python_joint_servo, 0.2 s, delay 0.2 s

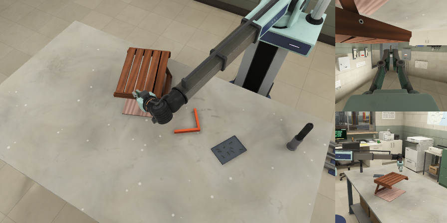R joints 14 85 211 214 -63 -98 -83, 818 -394 231, -38 -80 -46, 91 -41 -4, 6. Torso joints 675. Base. Camera 1377 84 1177, -48 -27 -83, -50 87 0
arm.servo_j([0.238, 1.492, 0.211, 0.214, -1.095, -1.719, -1.455])
arm.gripper.move(0.006)
torso.move(0.675)
base.move(0.000, 0.000, 0.000)

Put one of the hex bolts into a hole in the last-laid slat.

arm.servo_j([0.311, 1.450, 0.231, 0.233, -1.314, -1.666, -1.429])
arm.gripper.move(0.000)
